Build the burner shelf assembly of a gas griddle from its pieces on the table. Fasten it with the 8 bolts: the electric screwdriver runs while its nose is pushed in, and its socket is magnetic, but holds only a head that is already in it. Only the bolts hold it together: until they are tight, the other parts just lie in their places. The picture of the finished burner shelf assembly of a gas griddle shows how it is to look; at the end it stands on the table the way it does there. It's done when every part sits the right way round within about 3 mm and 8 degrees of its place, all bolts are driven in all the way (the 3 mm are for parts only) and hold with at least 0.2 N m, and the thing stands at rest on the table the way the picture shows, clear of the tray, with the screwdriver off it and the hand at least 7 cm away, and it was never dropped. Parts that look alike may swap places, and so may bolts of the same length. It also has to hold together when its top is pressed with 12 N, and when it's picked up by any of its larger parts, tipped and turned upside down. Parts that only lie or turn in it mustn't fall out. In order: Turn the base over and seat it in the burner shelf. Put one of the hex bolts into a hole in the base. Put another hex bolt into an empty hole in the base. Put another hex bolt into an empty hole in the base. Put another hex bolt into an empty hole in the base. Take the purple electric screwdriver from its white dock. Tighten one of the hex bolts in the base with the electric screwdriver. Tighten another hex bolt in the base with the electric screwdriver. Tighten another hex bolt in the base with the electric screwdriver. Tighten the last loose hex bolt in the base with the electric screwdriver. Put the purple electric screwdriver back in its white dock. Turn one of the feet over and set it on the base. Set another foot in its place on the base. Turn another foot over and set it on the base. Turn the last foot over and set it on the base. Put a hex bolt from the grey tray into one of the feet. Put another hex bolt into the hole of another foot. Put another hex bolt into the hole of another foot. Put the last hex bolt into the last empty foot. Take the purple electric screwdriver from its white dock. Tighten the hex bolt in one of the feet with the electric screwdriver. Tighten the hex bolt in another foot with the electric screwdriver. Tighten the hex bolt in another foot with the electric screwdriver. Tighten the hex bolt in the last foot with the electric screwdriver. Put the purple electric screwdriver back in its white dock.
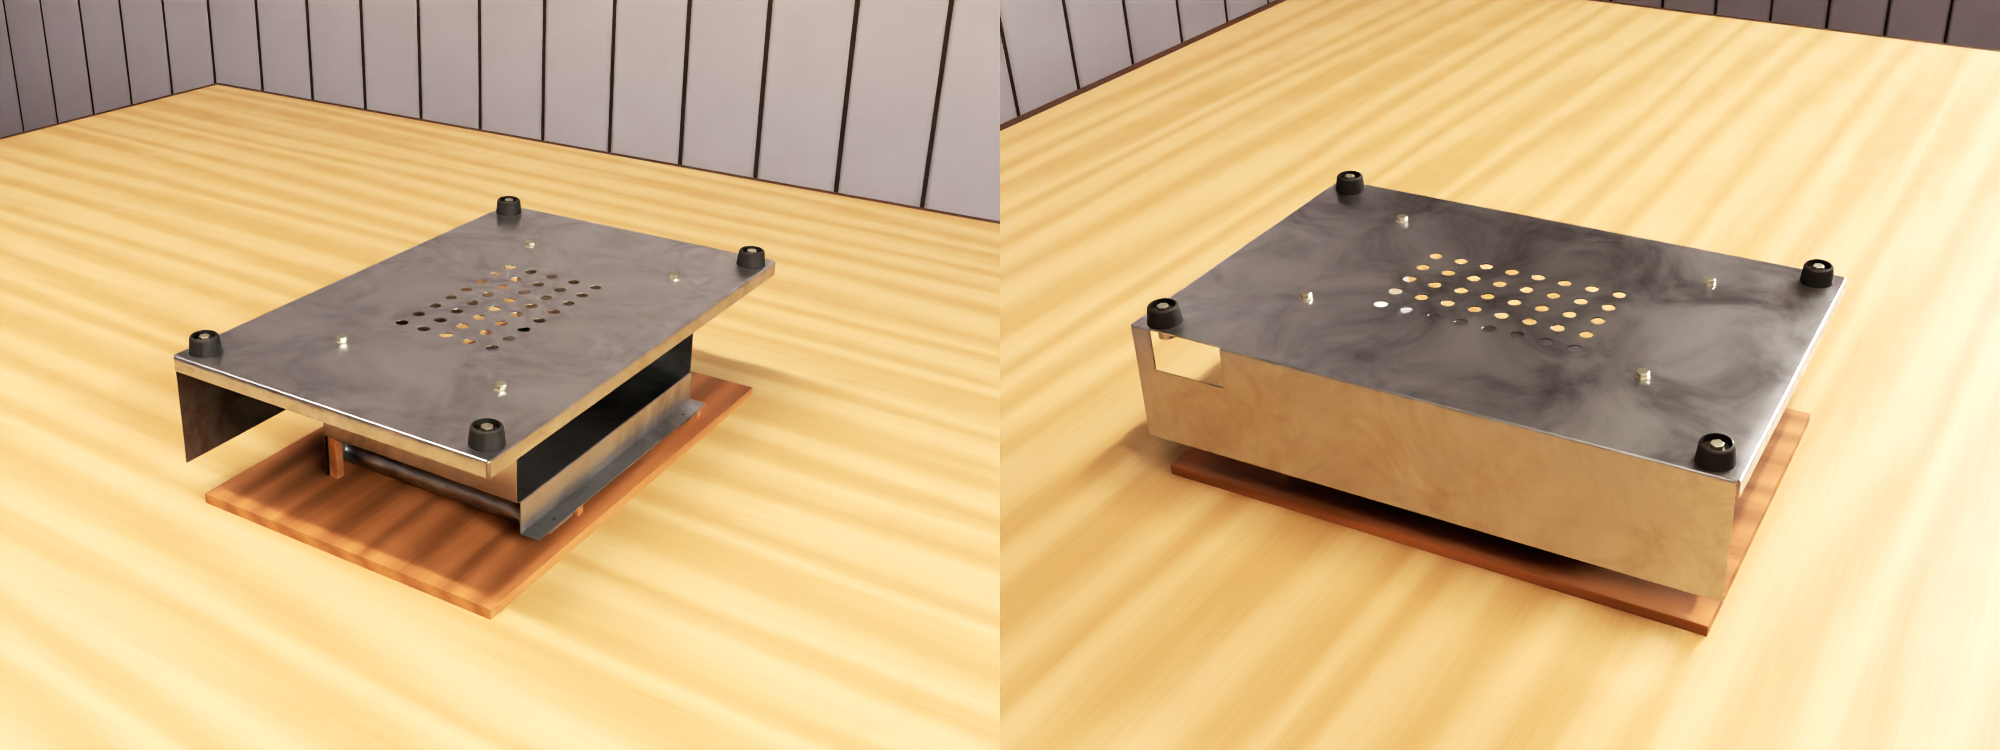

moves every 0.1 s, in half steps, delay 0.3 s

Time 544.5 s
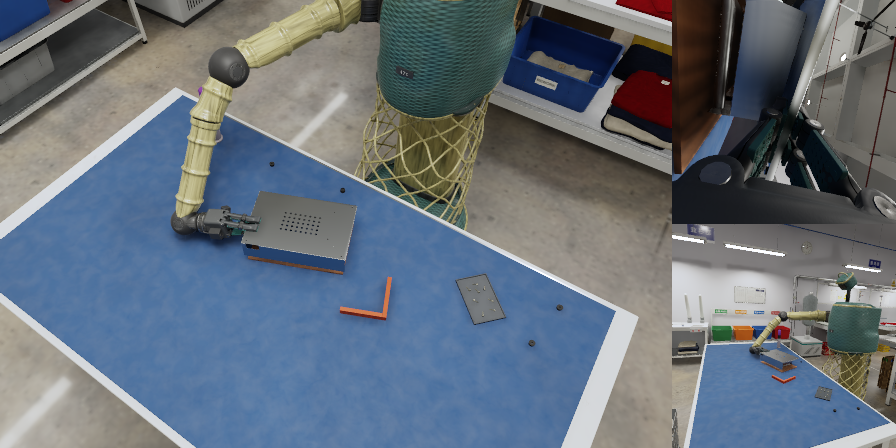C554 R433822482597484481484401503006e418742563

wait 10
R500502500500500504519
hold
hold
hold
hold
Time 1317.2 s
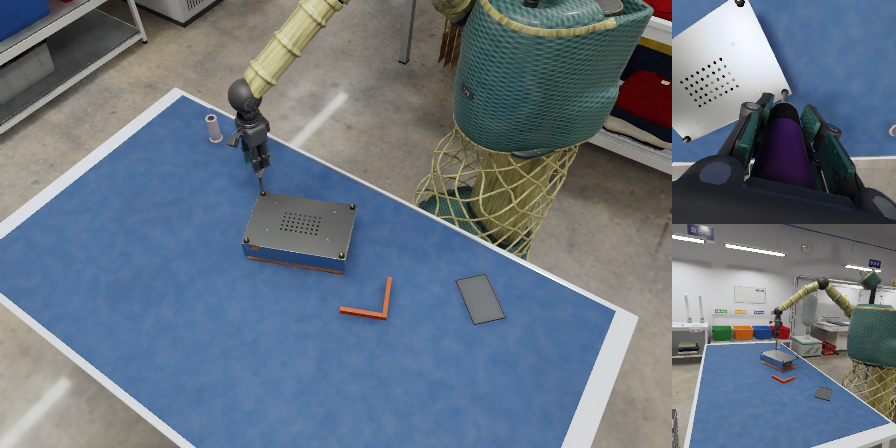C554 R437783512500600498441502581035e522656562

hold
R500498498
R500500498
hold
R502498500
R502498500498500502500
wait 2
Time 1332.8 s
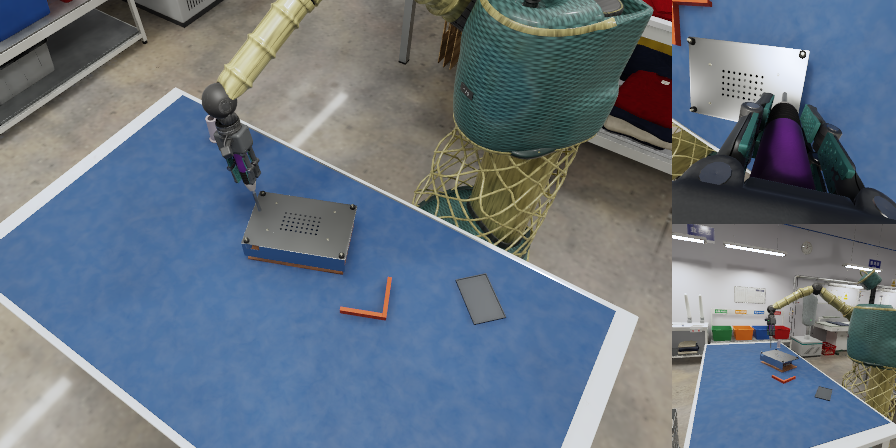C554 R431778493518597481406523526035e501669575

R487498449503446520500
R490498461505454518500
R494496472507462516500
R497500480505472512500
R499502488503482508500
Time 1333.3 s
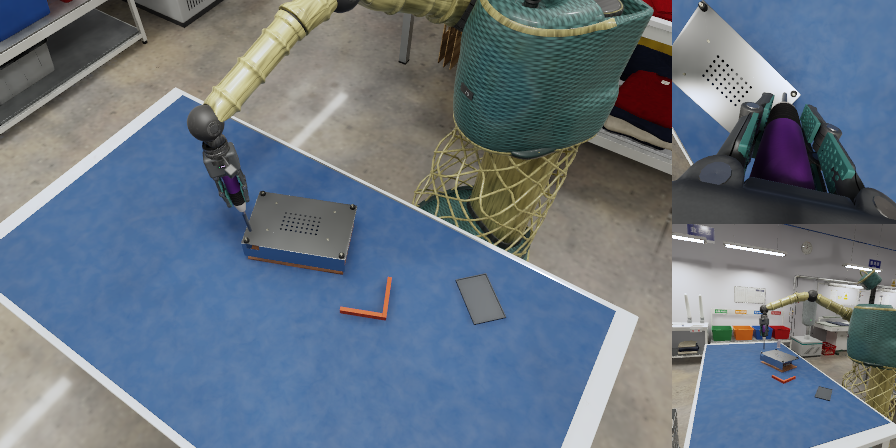C554 R426778475516598486406511468035e497686565

R500504494502488504500
hold
hold
hold
hold
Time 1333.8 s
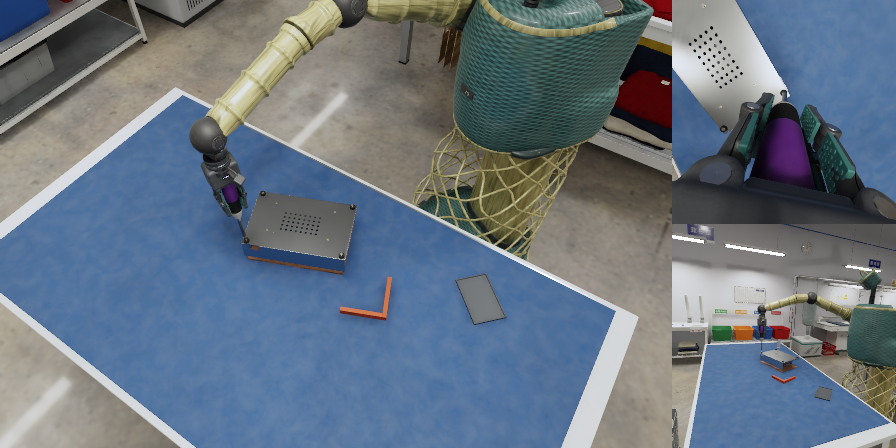C554 R425779470509599494416504447035e499690558

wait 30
R500500504
R500504506
R500506506
R502506504
R502508500
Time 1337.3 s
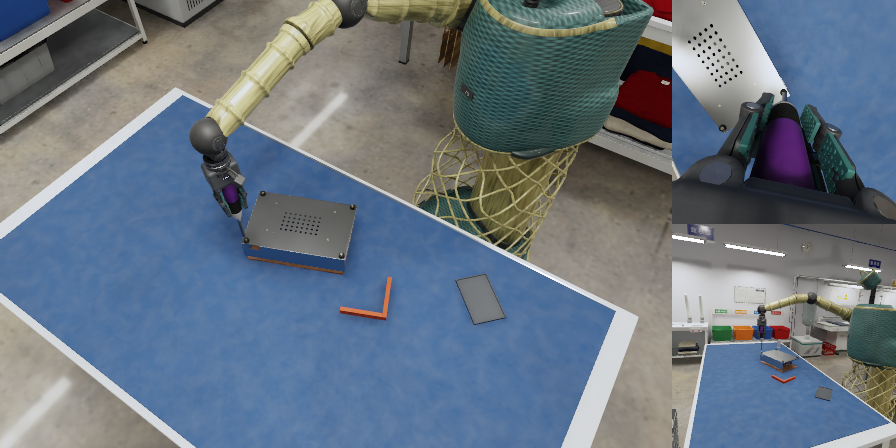C554 R425779470509599494416504446035e499690559

R502508498
R502506498
hold
hold
hold
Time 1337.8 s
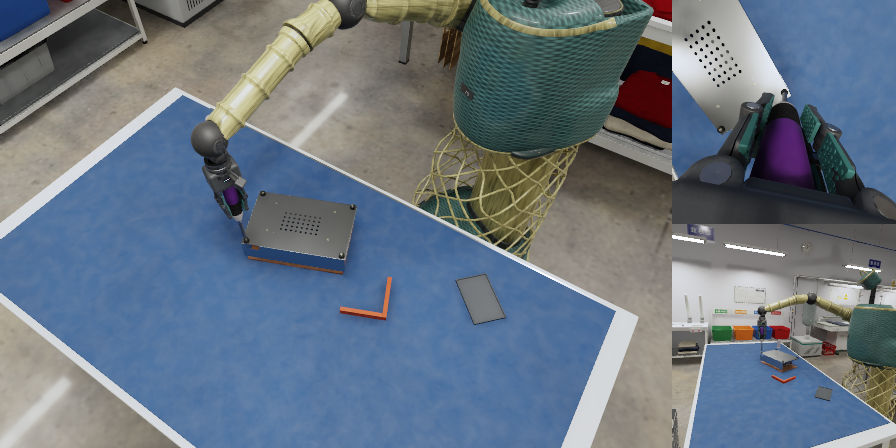C554 R425783470509599494416504446035e499691559

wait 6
R502498502
R502500502
R502502502
R500502500
R500500500
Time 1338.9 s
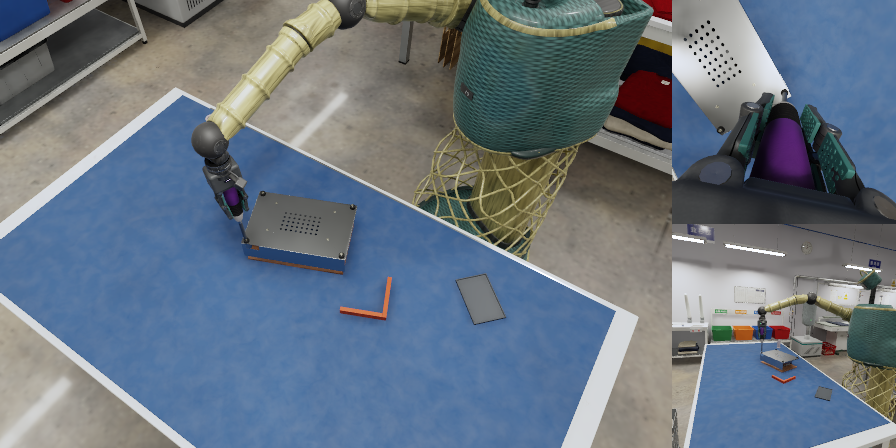C554 R425783471509599494416504446035e499691559

hold
hold
hold
hold
hold
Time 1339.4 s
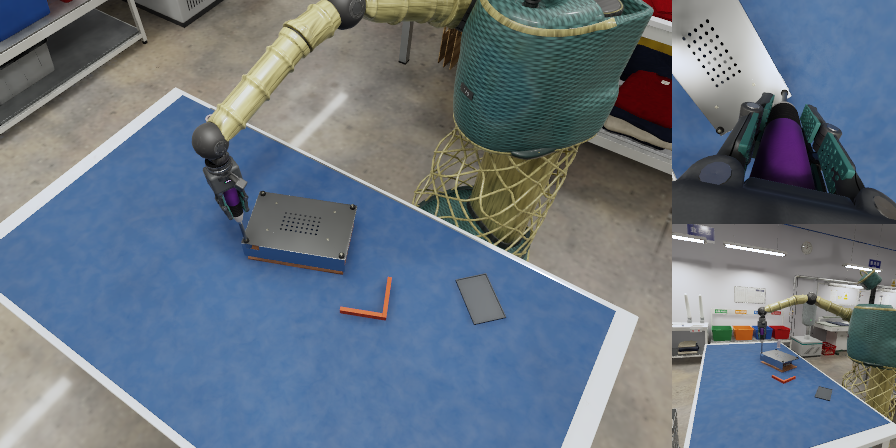C554 R425784471509599493416504446035e498691559

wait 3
R502496498502500500500
R506494496504500502500
R508494493504500506500
R508494493504500506500
R508494493506500506500
R508496493506500506500
R508496493506500504500
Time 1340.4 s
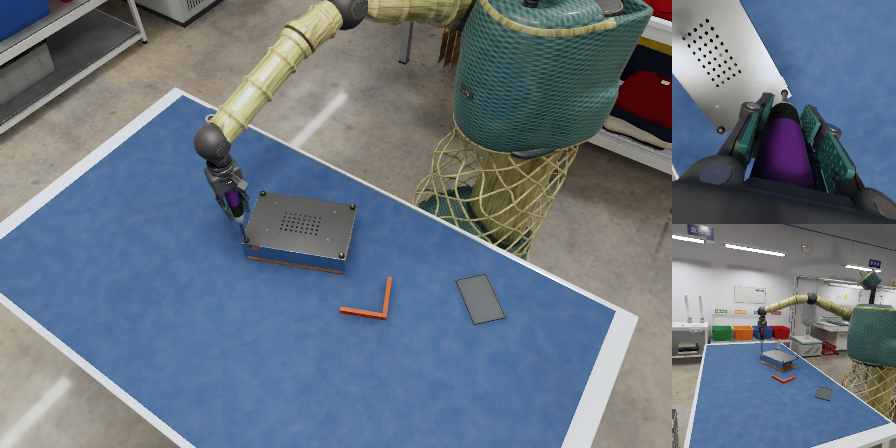C554 R426783470507600495416503446035e500691557

R506494496504500504500
R504496498
hold
hold
hold
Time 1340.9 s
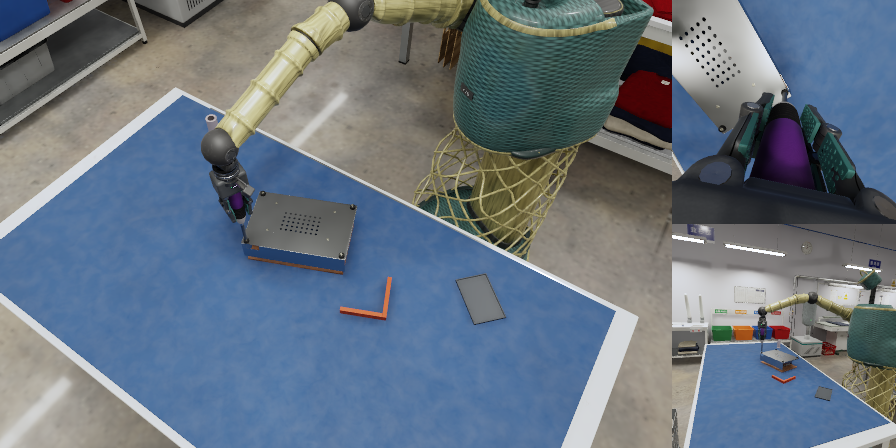C554 R428783468502600500415502447035e503689554

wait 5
R500498502
hold
hold
R502498500
R502500500
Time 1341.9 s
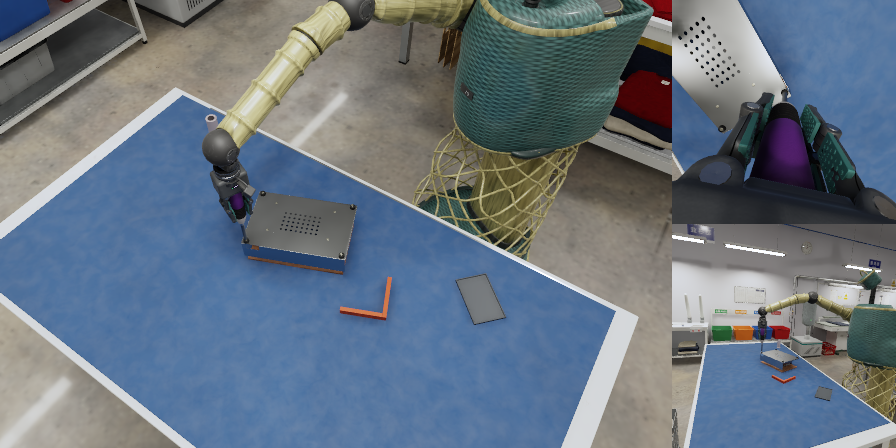C554 R428783468502600500416501446035e504689554

hold
hold
hold
hold
hold
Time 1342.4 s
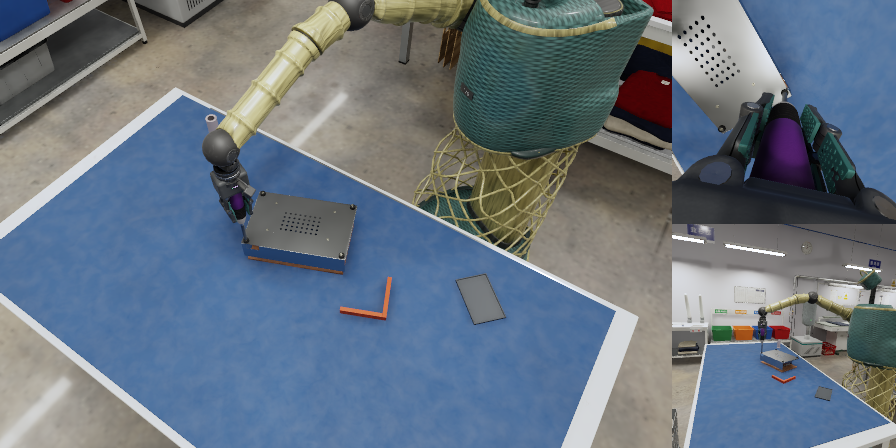C554 R428784468502600500416501446035e503689554

hold
hold
hold
hold
hold
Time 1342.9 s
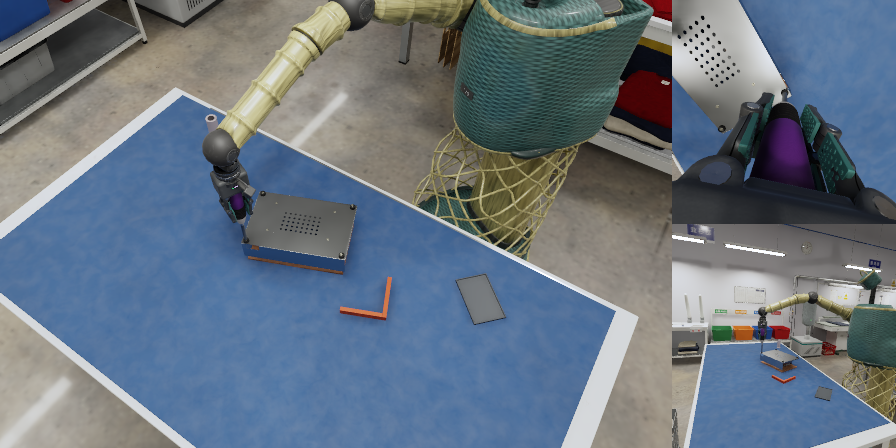C554 R428784468502600500416501446035e504689554

R500500500
R500502500
R502506500
R502508500
R502508500
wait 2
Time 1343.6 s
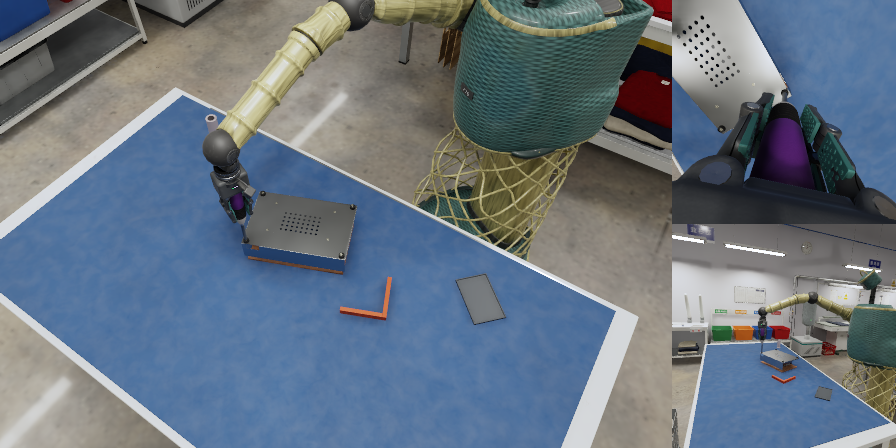C554 R428784468501600500416501447035e503689554

R500506498
hold
hold
hold
hold
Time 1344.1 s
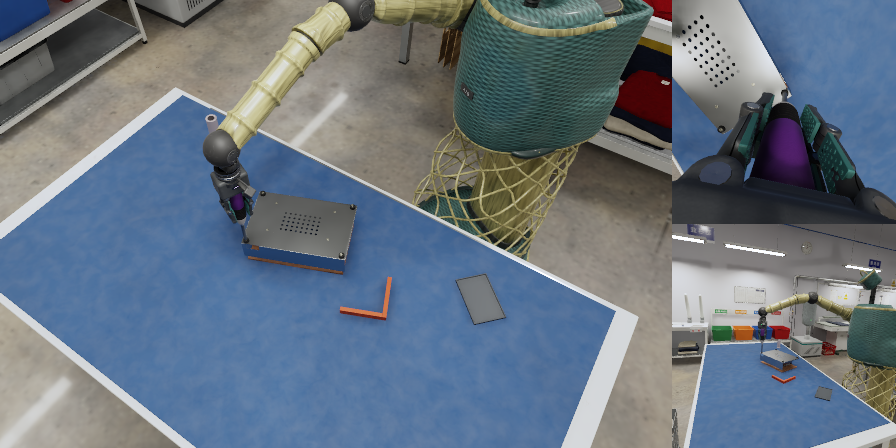C554 R428784468502600500416501447035e503690554

hold
hold
hold
hold
hold
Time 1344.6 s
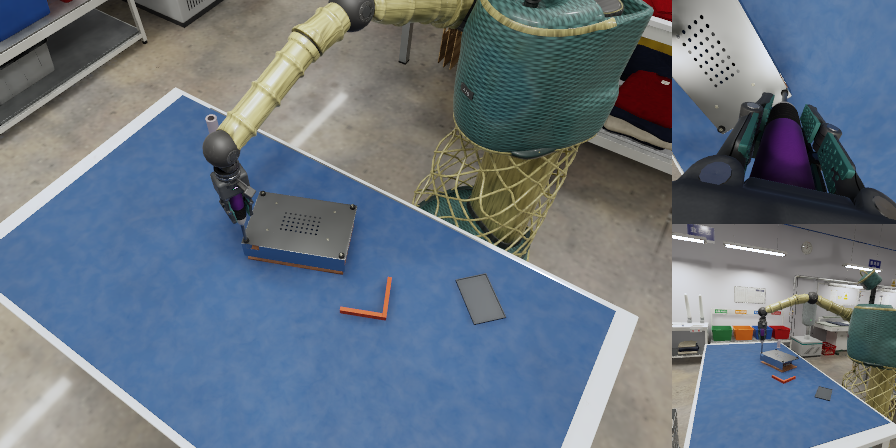C554 R428784468502600500416501446035e503690553

hold
hold
hold
R502508500
hold
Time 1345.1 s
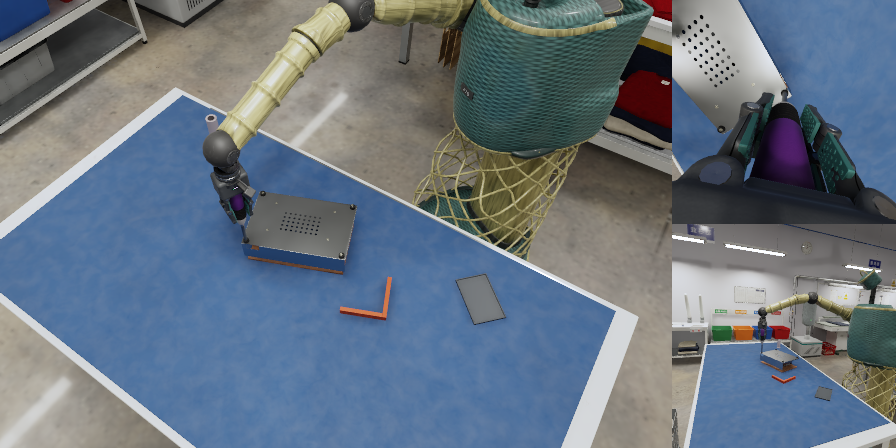C554 R428784468502600500416501446035e503690553

R500508500
hold
R500510500
R502510500
hold
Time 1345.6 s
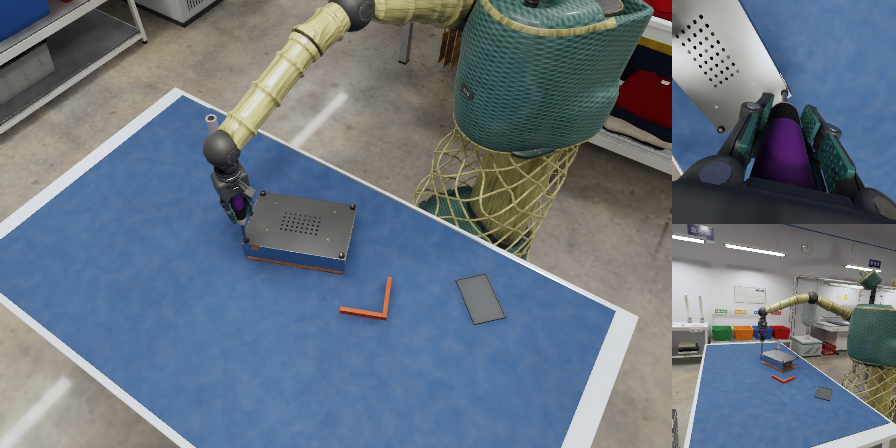C554 R428785468501600500416501446035e503690553

hold
R500510500
hold
R500510500
R502510498
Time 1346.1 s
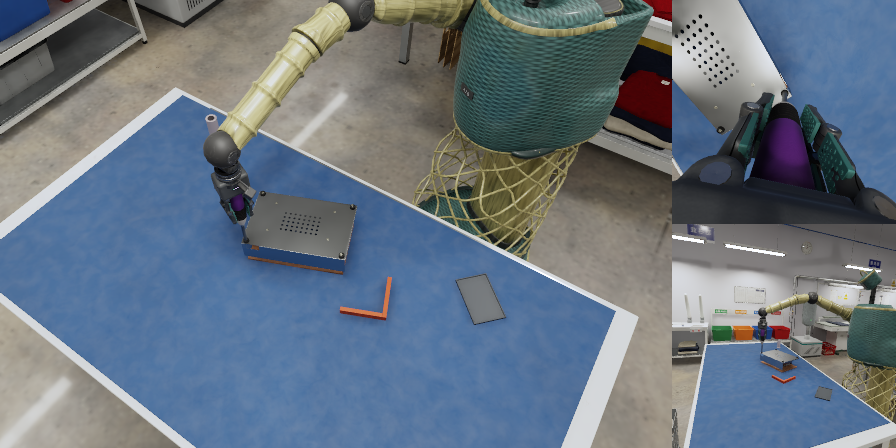C554 R428785468501600500416501446035e503690553

hold
R502510500
hold
hold
hold
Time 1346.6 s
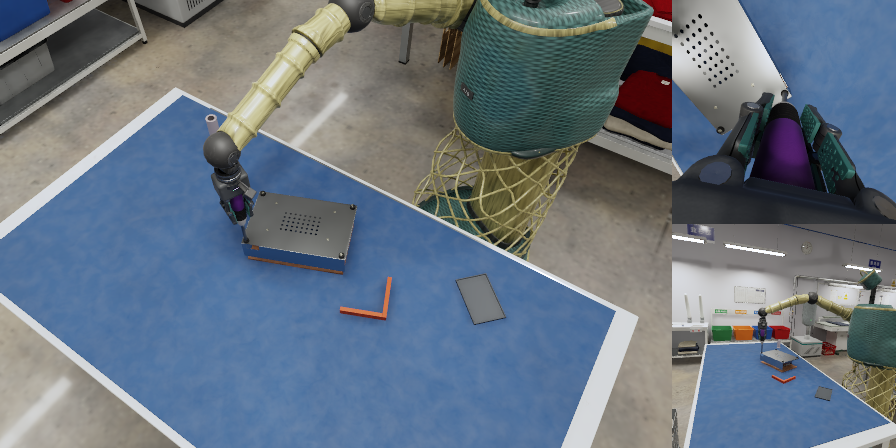C554 R428785468501600500416501446035e503690553

hold
hold
hold
hold
hold
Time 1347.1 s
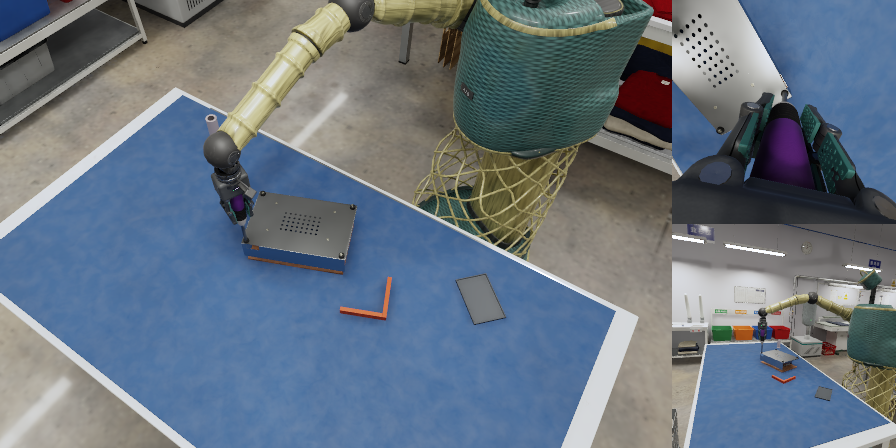C554 R428785468501600500416501446035e503690553

hold
hold
hold
hold
hold
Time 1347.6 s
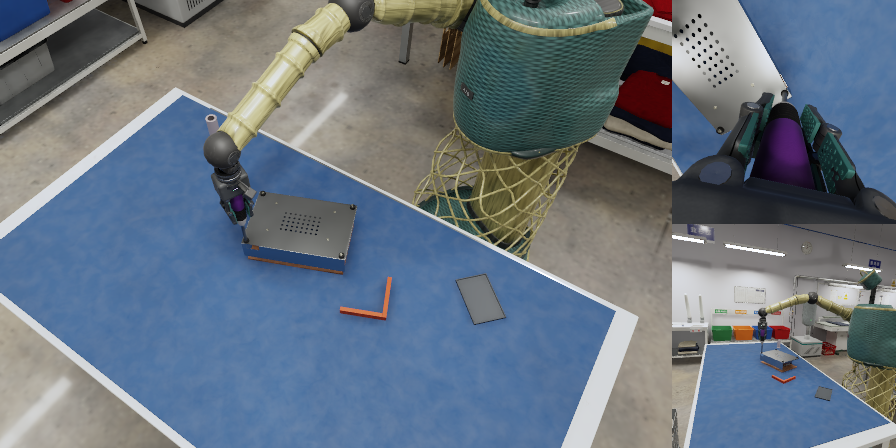C554 R428786468501600500416501446035e503690553

hold
hold
hold
hold
hold
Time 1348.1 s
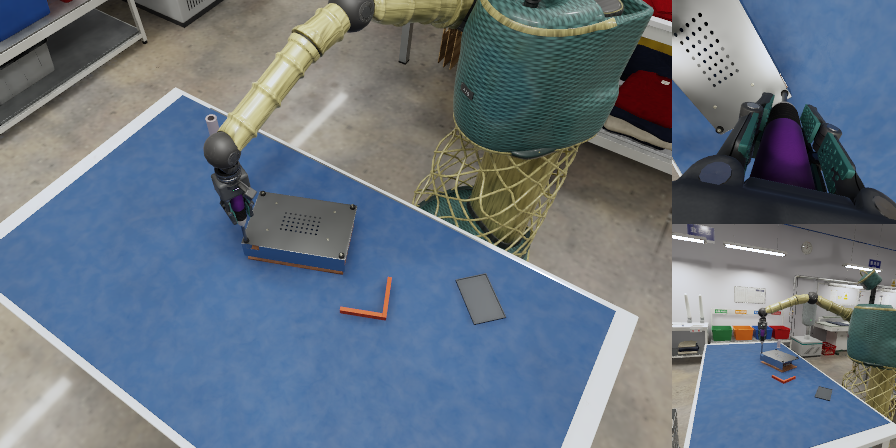C554 R428786468501600500416501446035e503690553

hold
hold
hold
hold
hold
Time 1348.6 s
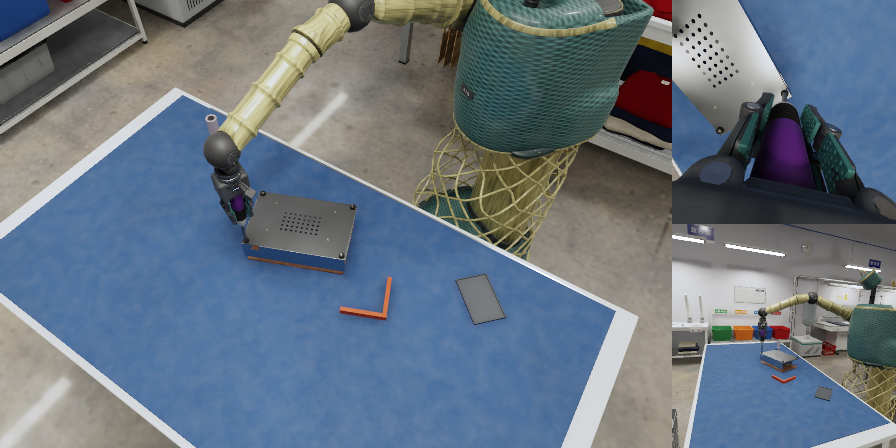C554 R428786468501600500416501446035e503690553

hold
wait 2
R500502500
R500496500
R502490498
R504484496
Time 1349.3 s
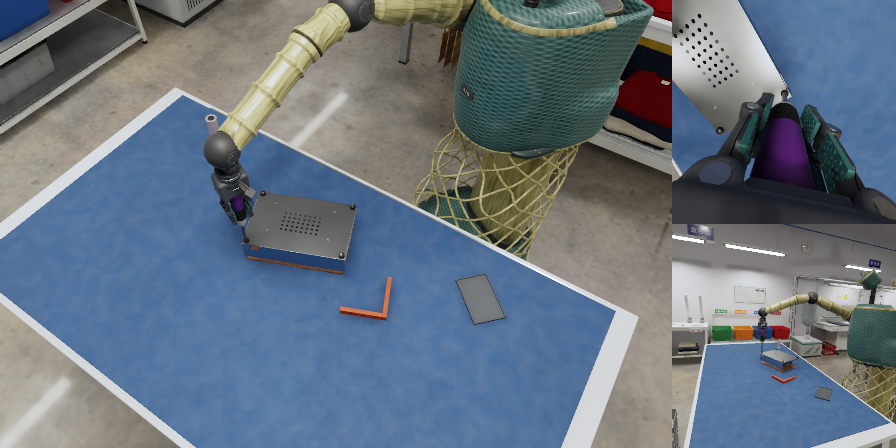C554 R428786468501600500416501446035e503690553

R506476494
R506470494
R504476496
hold
R502498500
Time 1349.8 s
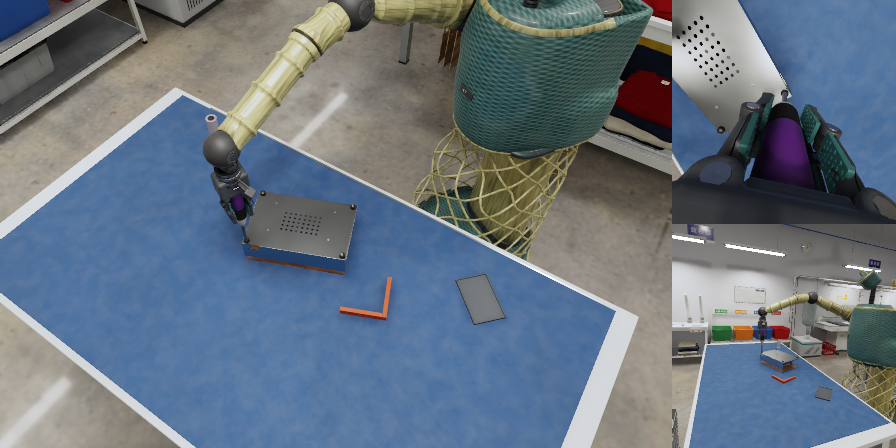C554 R428784468502600500416502446035e504689553

hold
hold
hold
hold
hold
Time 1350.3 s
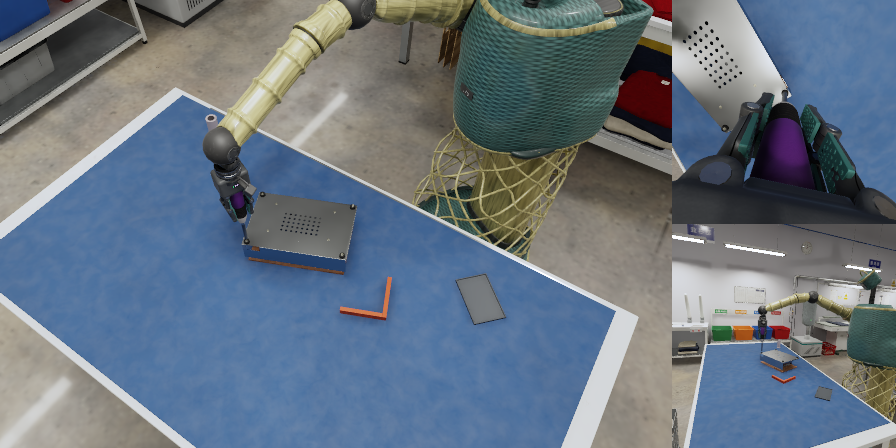C554 R429781467502600500416501446035e505688553

hold
hold
hold
hold
hold
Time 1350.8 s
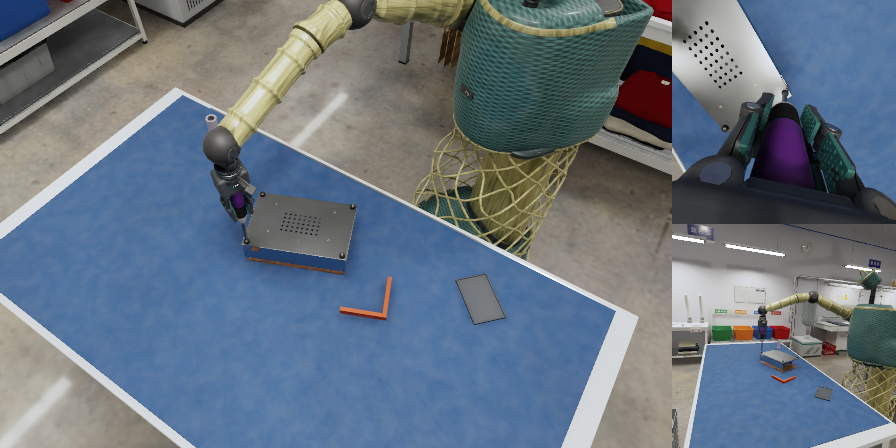C554 R429781467502600500416501446035e504688553

hold
hold
hold
hold
hold
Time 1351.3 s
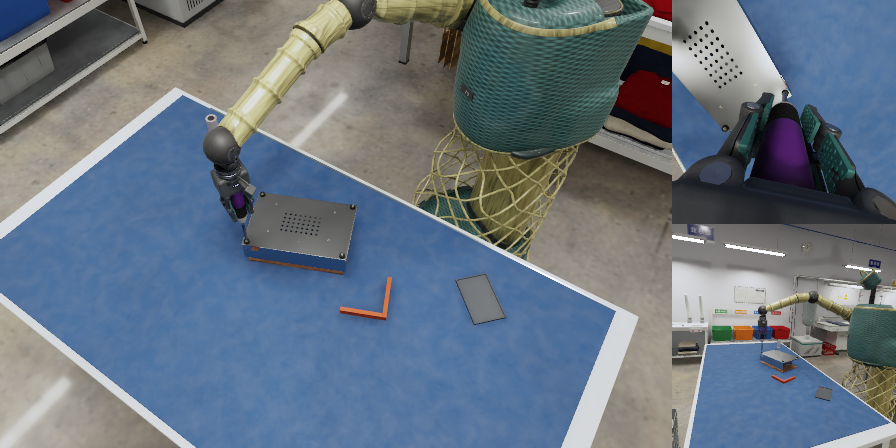C554 R429781467502600500416501446035e504688553

hold
hold
hold
hold
hold
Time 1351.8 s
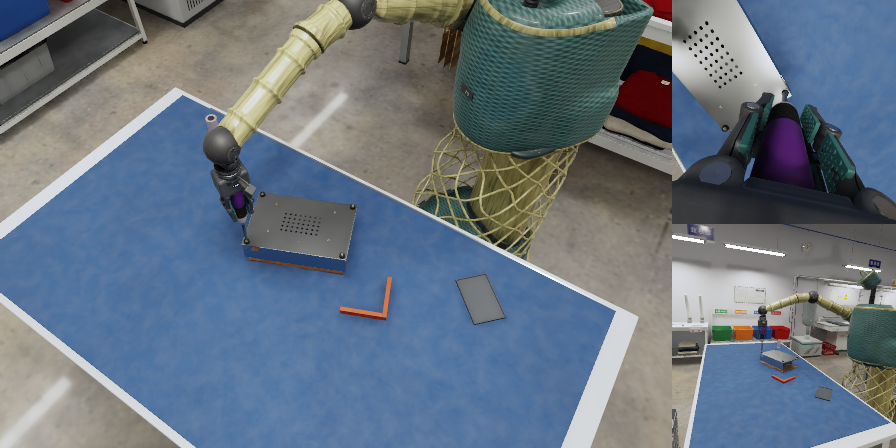C554 R429781467502600500416501446035e504688553

hold
hold
hold
hold
hold
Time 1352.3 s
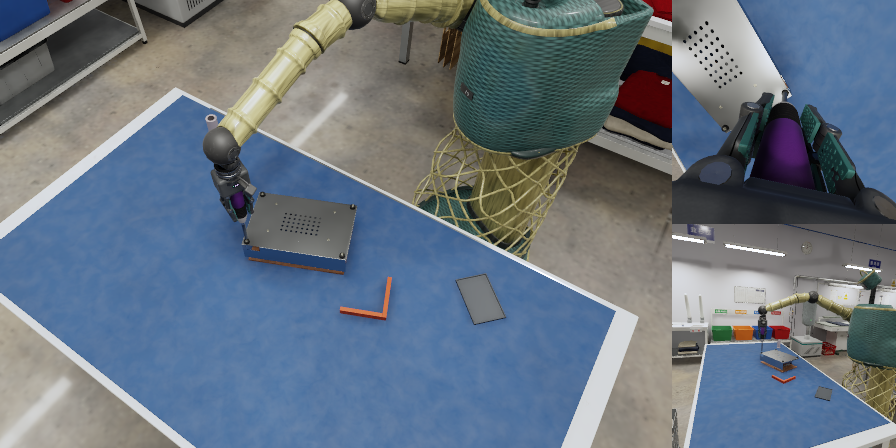C554 R429781467502600500416501446035e504688553

hold
hold
hold
hold
hold
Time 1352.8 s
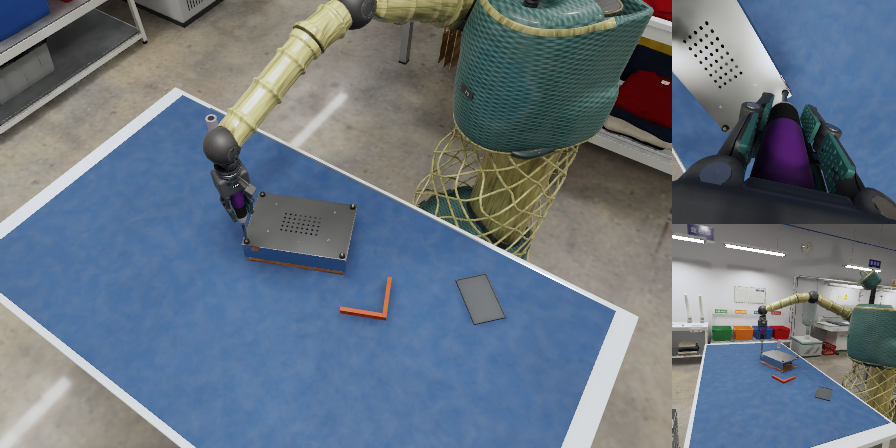C554 R429781467502600500416501446035e504688553

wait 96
R502494500500498500500
R506484500500494500500
R514478499500488500500
R524484498498478500500
R536492494496468498500
R551494493494462496500
R563494492492456494500
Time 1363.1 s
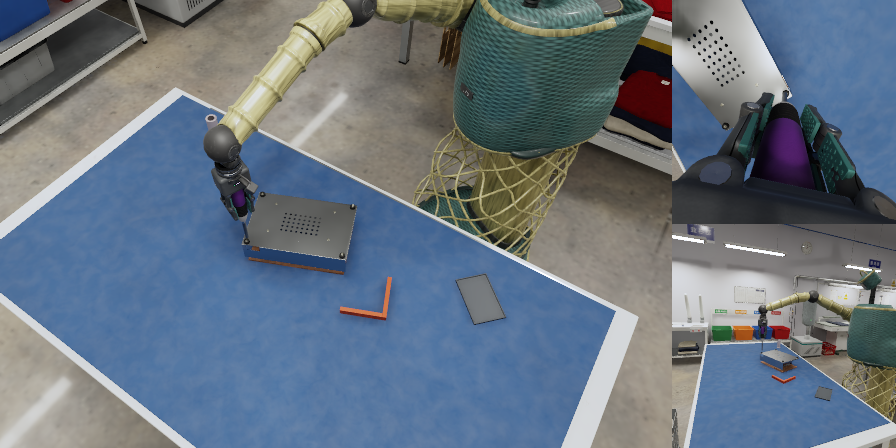C554 R430779467502600500418501442035e505686554

R577492489490450493500
R587492488489448491500e506462524
R593490486490446493500
R595490486490446495500
R595492486492446497500
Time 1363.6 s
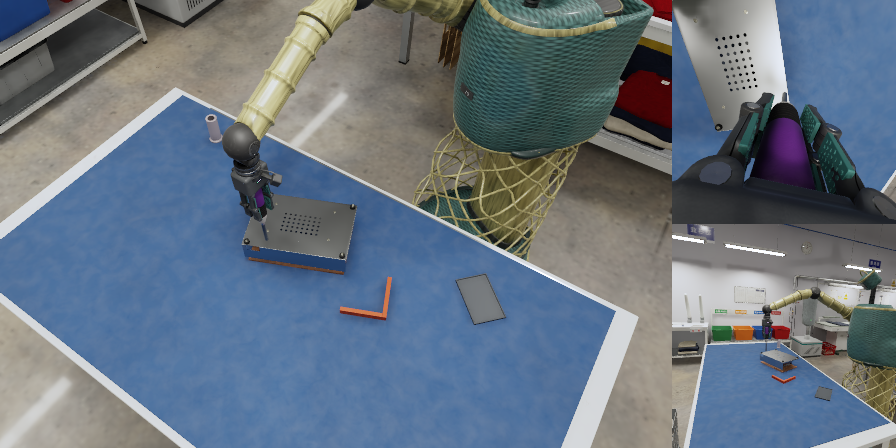C554 R443778465505600496442500419035e506677559

R595494488492444499500
R595492488494442502500
R591492488496444506500
R583494487497446508500
R571494489497448510500
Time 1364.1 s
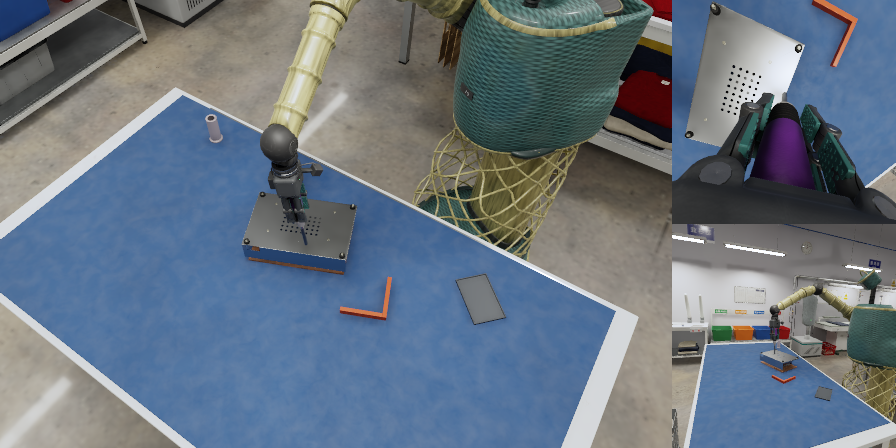C554 R471777461512599493495493400035e509668565

R557496492497454510500
R544496495499460510500
R534498496501466510500
R524504496501474508500
R514514497500486504500
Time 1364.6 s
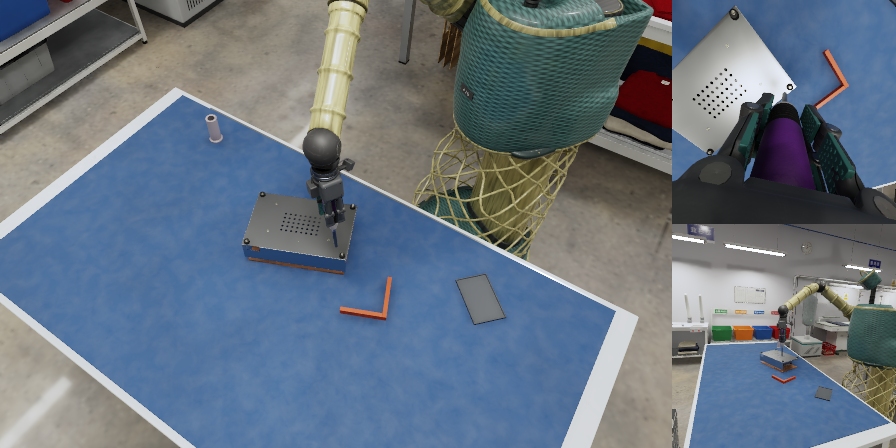C554 R492776459507600495545492411035e514662565

R504518498
R500510500
hold
hold
hold
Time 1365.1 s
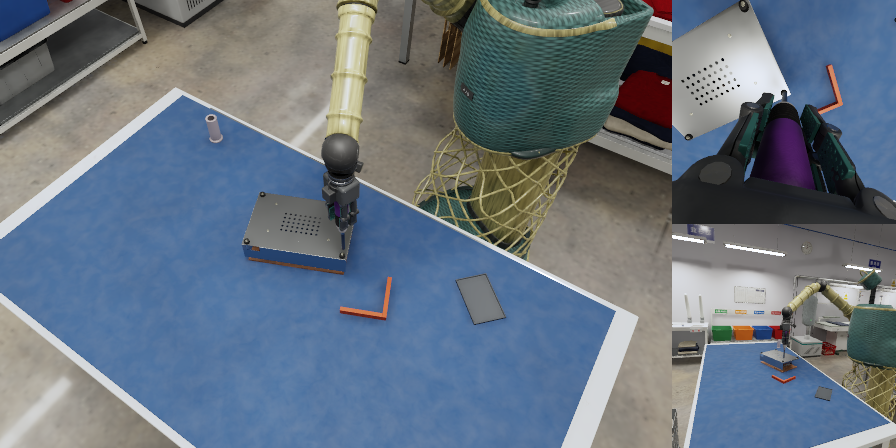C554 R498779458502600496562496422035e516661562

hold
hold
hold
hold
hold
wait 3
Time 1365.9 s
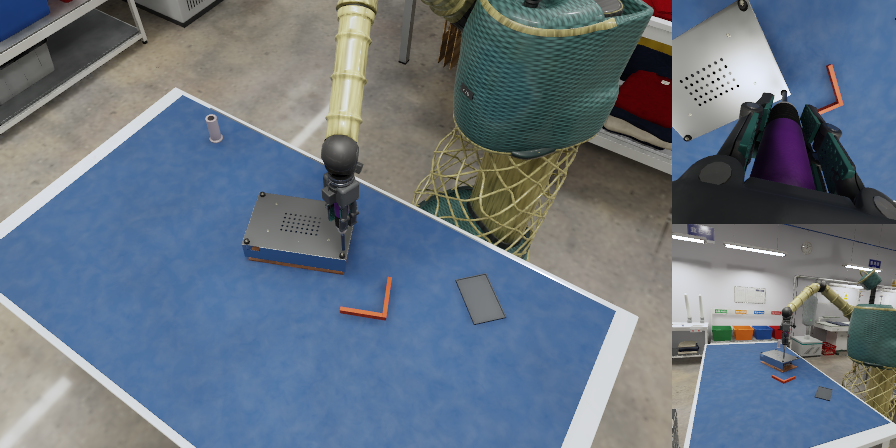C554 R498779458502600496562496421035e516661562

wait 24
R498500500
R496502496
R496504494
R498506496
R500508500
R502506502
R502504500
R500502500
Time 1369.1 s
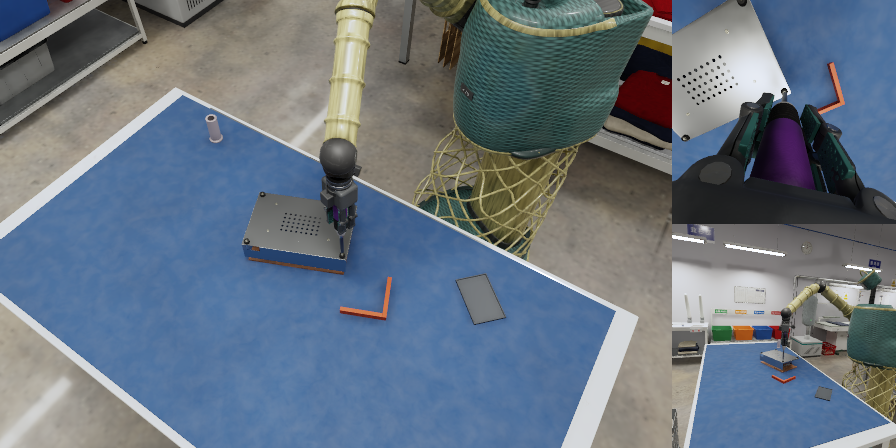C554 R497781456502600496562496421035e516663561

hold
hold
hold
hold
hold
hold
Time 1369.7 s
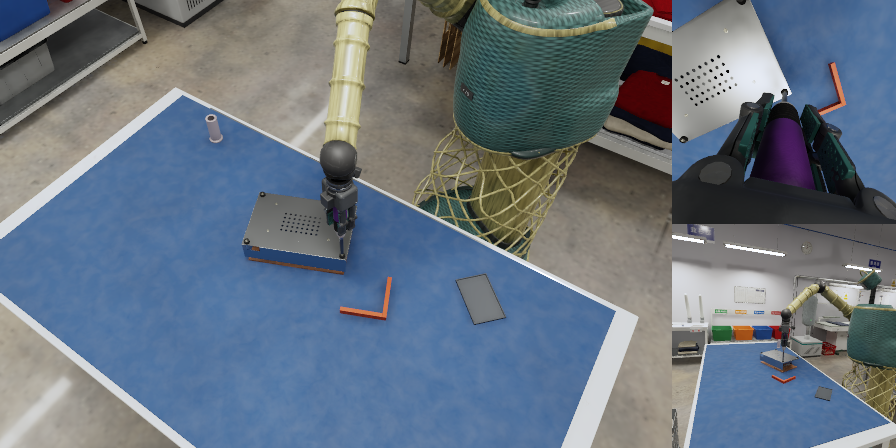C554 R497782457502600496562496421035e515664561

hold
hold
R502498500
R502500500
R502502500
R500502500
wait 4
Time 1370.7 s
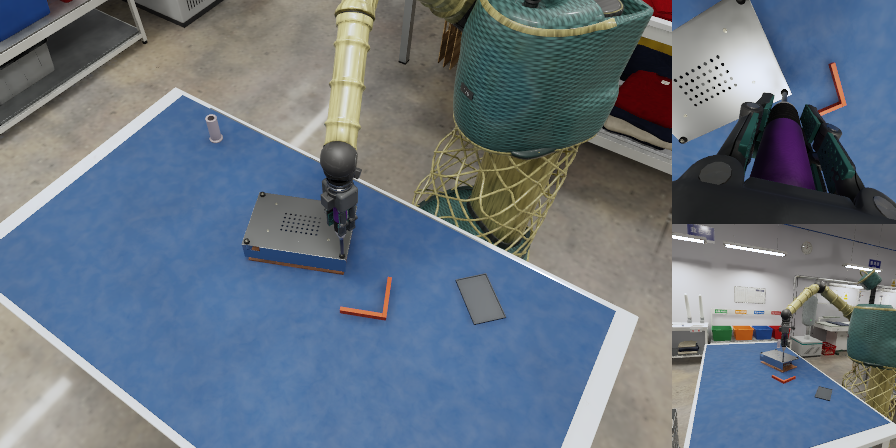C554 R497783457502600496562496421035e515664561

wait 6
R502494502
R502492502500502500500
R500492500500506500500
hold
R500496500500502500500
hold
hold
hold
